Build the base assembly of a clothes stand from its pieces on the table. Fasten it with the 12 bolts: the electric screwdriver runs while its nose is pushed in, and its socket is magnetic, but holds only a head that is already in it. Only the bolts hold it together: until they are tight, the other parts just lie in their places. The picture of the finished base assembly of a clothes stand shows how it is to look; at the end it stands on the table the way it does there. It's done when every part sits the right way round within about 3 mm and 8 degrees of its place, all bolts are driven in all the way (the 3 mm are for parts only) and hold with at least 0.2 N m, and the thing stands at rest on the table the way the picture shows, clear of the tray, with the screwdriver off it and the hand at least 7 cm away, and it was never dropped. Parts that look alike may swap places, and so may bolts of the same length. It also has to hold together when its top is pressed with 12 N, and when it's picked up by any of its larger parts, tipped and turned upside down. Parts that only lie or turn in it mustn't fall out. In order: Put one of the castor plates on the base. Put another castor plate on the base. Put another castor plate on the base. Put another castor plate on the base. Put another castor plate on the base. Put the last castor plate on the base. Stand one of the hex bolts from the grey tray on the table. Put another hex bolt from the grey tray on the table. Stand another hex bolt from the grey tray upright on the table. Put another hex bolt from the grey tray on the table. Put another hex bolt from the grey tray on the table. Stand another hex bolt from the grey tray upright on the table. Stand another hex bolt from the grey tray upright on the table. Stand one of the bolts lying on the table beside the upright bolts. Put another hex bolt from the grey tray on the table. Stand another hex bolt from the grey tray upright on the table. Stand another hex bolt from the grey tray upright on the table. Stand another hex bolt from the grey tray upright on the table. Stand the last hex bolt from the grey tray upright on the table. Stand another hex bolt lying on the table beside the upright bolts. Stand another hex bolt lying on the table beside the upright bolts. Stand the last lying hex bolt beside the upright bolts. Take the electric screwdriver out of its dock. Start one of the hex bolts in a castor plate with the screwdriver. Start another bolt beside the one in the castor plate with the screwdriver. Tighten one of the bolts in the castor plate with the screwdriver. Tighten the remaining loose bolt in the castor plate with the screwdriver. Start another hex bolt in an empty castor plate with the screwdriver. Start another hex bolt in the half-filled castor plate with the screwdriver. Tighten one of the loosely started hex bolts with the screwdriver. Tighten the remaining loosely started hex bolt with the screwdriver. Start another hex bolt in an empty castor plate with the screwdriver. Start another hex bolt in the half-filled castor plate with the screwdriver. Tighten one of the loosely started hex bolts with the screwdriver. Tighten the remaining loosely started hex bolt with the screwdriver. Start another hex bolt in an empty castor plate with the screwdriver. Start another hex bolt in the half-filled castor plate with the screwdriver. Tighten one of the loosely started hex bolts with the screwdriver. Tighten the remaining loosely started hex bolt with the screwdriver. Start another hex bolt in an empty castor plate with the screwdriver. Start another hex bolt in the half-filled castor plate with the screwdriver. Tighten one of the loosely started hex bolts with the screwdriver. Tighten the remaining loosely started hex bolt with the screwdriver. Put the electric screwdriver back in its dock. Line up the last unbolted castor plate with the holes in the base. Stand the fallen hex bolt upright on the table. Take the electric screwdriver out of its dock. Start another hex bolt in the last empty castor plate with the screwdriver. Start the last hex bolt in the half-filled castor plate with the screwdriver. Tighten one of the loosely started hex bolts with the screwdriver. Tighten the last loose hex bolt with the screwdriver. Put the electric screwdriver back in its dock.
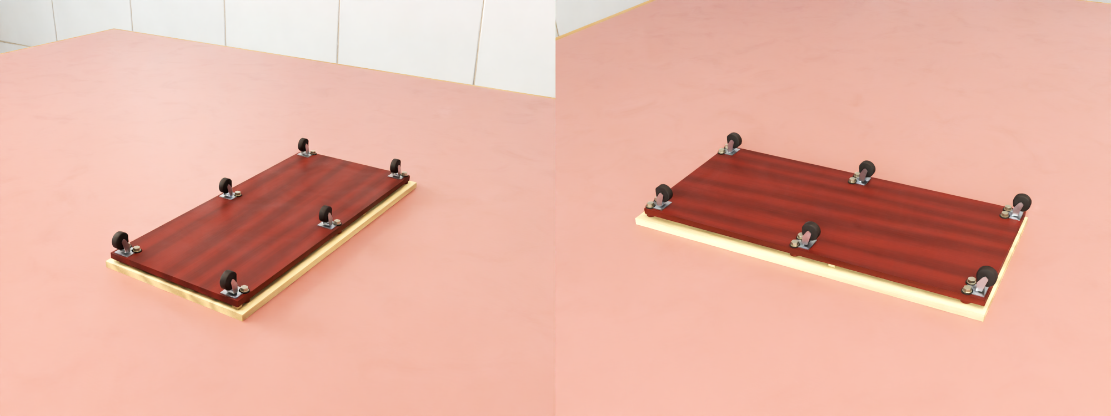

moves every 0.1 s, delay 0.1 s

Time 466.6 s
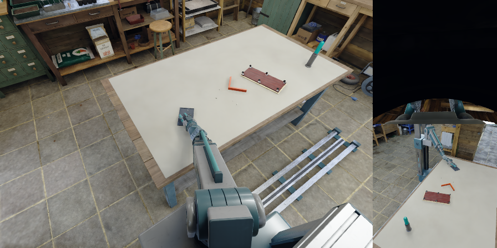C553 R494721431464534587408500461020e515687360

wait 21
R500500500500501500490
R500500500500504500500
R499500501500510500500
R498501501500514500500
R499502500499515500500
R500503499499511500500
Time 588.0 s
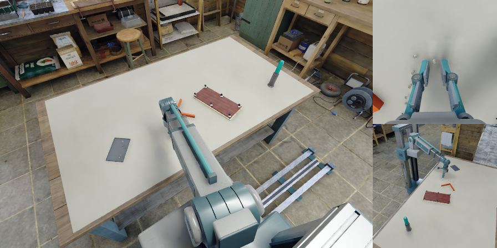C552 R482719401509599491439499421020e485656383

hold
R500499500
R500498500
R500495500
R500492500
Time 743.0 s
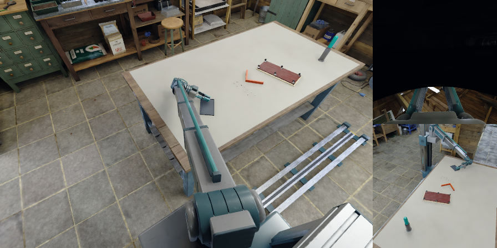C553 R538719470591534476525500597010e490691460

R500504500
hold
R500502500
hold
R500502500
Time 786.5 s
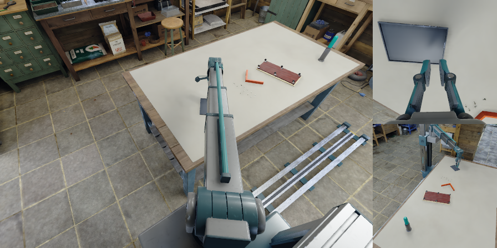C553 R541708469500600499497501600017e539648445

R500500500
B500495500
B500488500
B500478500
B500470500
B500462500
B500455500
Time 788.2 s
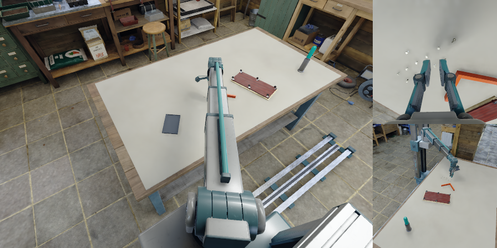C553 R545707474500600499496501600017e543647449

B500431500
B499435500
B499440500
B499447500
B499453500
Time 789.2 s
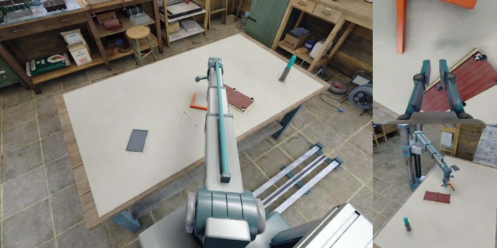C552 R537707473500600499499501600017e534647449

hold
hold
hold
hold
hold
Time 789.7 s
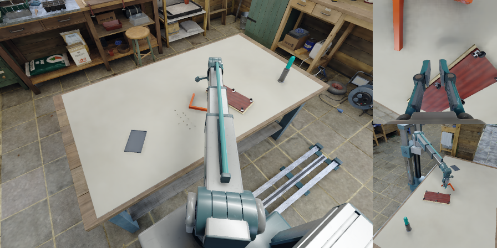C552 R539705472500600499498501600017e537645448

hold
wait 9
R498500499
R490501496500502498500
R478502493500504497500
R463504488500508496500
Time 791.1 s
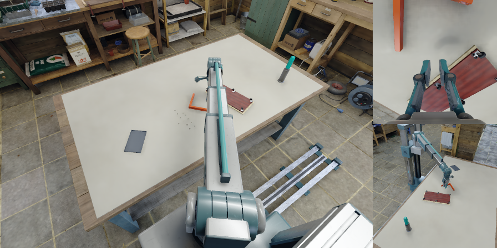C552 R538705472501600499499501600017e536645448

R451506483500512496500
R441507479500515498500
R435507477500518500500
R432507476500519500500
R431507476499520497500
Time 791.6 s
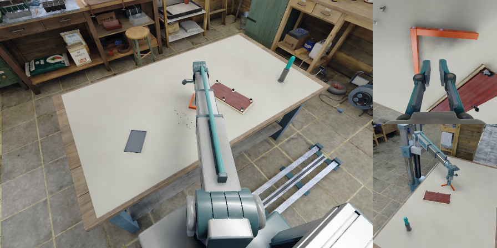C552 R517708465504600499517501599017e518647442

R431508477496520489500
R434509478493519482500
R441509480491516476500
R450508481489513474500
R460507484489510475500
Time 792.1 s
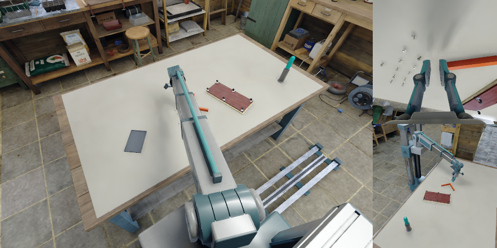C552 R492711456522597489541501591017e488651438

R469507486490508479500
R478511490492506485500
R487513494495503490500
R493511497497502495500
hold
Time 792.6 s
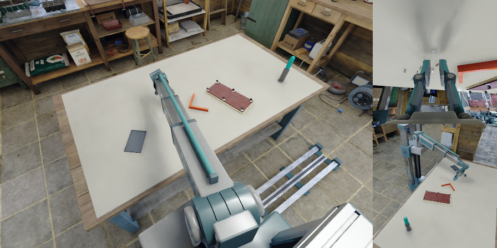C552 R481715452543587476549500587017e465659442

hold
hold
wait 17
R500501500500500500493
R500503500
R500504500500501500500
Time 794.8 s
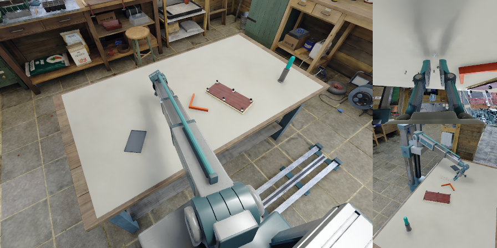C552 R481716452544586475550500587017e464661443

R500505500500502500504
R500505500
R500505500500503500500
R500504500
R500503500
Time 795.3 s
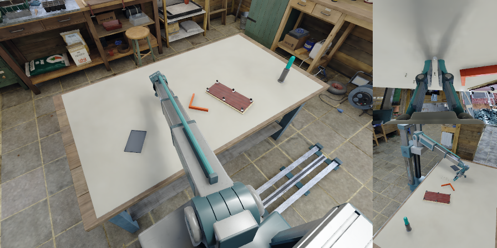C552 R481718452543586474552500586010e464663443

R500503500
hold
R500502500
hold
R500501500
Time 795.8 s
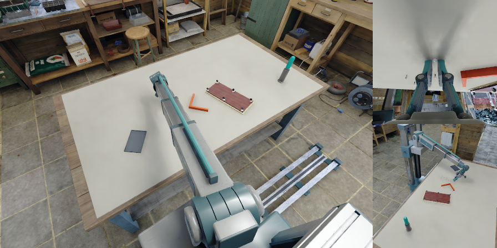C552 R481719452543586473553500585010e464664444

R500501500
R500502500
hold
R500502500
R500500500
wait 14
R500500500500500500490
hold
hold
hold
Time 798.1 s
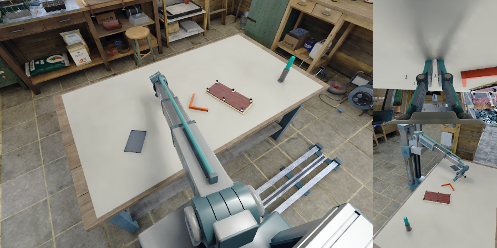C552 R481719452543586473553500585007e464664444

hold
hold
R500499500
R501495500
R500493500500497500500
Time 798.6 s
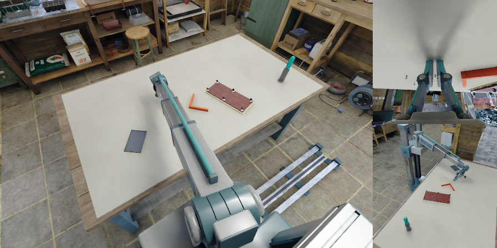C552 R481719452543586473553500585006e464664444

R500492501500491500500
R499495501500484500500
R499497502500478500500
R499499502500472500500
R499500502500468500500
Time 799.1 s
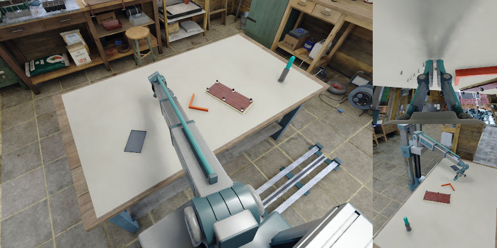C552 R481717452547586481538500593006e463662441

R499500502500465500500
R499500503500464500500
R499500503500464500500
R498500503501466500500
R498500502501469500500
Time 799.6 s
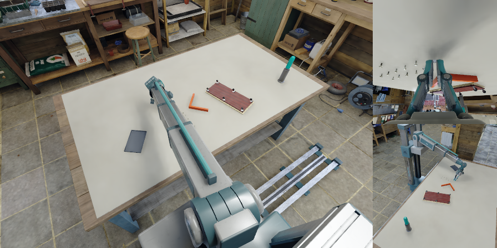C552 R480717453550587503491501600006e461662430

R499500502501473500500
R500501502500479500500
R500504501
R500507500500494500500
R500507500
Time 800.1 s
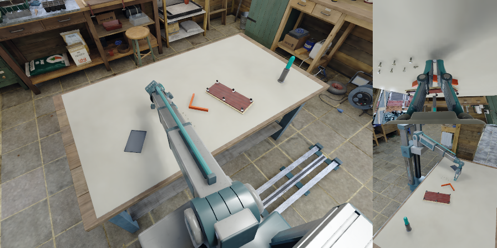C552 R480717454546587519461501592006e463662421

R500505500
hold
R500501500
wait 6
R500500500500500500515
R500500500500500500507
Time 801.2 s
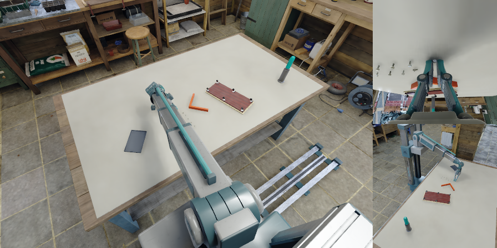C552 R480719454546587519461501592006e463663420

hold
hold
hold
R500495501501500497500
R500491501503500494500
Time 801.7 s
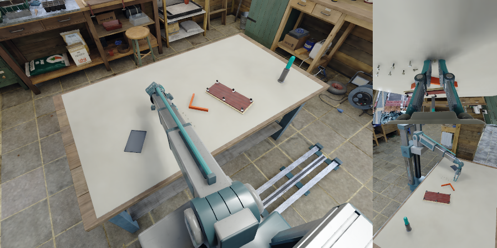C552 R480719454546587519461501592013e463663420

R499488500505500487500
R498489499508500482500
R496491498510500475500
R494492498512500472504
R493493498513500471500
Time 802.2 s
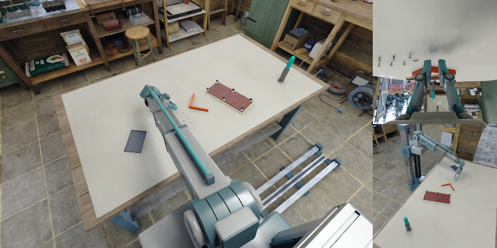C552 R480715454563573526461501592013e456665418

R493495497513500472500
R495498498511500476500
R496503498509500480500
R498507500506500486500
R500511500504500491500
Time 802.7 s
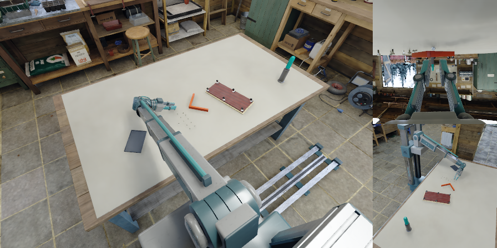C552 R477714453583543535461500592017e442679413

R500509500502500495500
hold
hold
hold
hold
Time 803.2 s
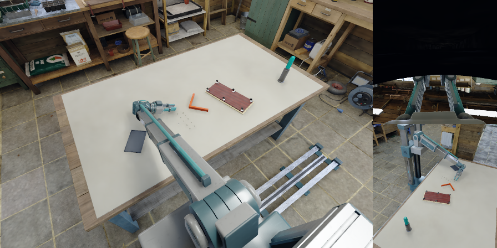C552 R477716453586537536461500592017e440686412

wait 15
R500501500500500500493
R500503500500501500500
R501504499500502500500
R501505499500503500500
R501505499
R500505500
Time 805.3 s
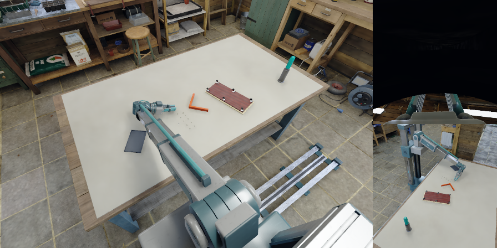C552 R478718453586537534463500593010e440687413

R500504500500501500500
hold
R500502500
R500502500
hold
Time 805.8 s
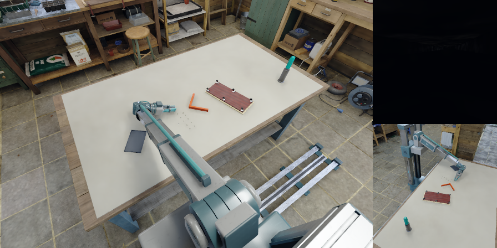C552 R478719453587537533464500593010e440688414

R499502500
hold
R500502500
hold
R500502500
R500500500
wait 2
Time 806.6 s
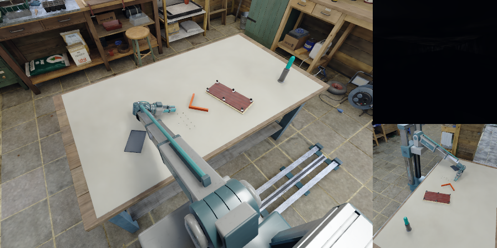C552 R477720453587537534464500593010e440689414

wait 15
R501500501
hold
hold
hold
hold
hold
hold
hold
hold
hold
hold
R500500500500500500490
hold
hold
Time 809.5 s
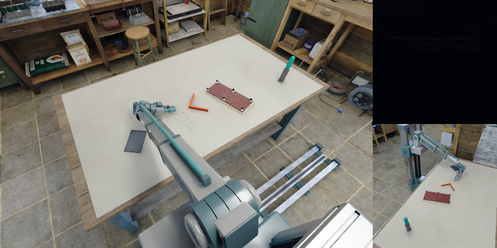C552 R478719453587537533464500593010e440689414

hold
hold
hold
hold
R500498500
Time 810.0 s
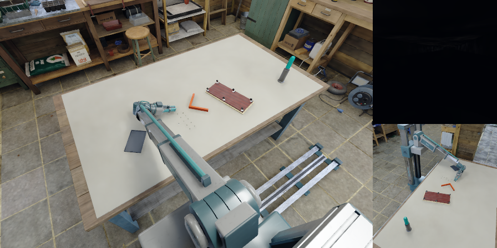C552 R478719453587537533464500593006e440689414

R500496500
R500493500
R501491500
R501488500
R501487500
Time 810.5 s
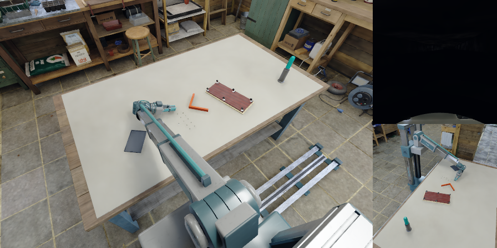C552 R478718453587537533464500593006e440687414

R500490500
hold
hold
hold
hold
hold
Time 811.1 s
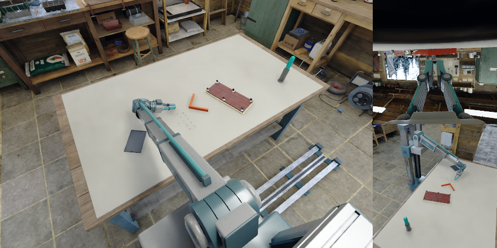C552 R478714453587537533464500593006e440684414

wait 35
R501497497499500502500
R504491492497500507500
R508483485494501515500
R512477479490501522500
R515475472487501529500
R518478465485501534500
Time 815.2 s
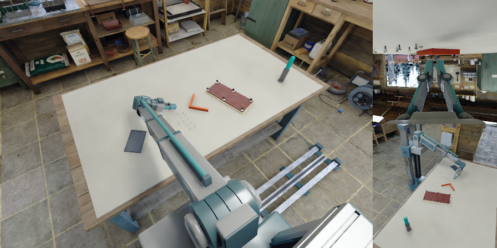C552 R480711450582549531464501593006e445675411

R520485460483501538500
R521492457482501541500
R520499457482501541500
R519504458482501541500
R517509460484501538500
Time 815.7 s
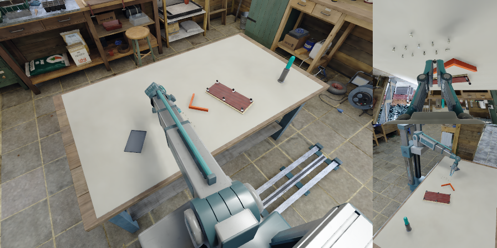C552 R487705434547587514465504593006e470651404

R516513464485501534500
R514517469487501529500
R511521475489501524500
R508522482491501519500
R505523489494501513500
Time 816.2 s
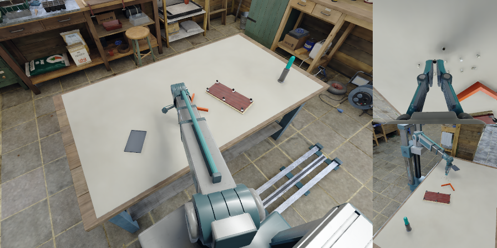C552 R493711420504600495464506593006e496649399

R503520495
R501514498
R500507499
hold
hold
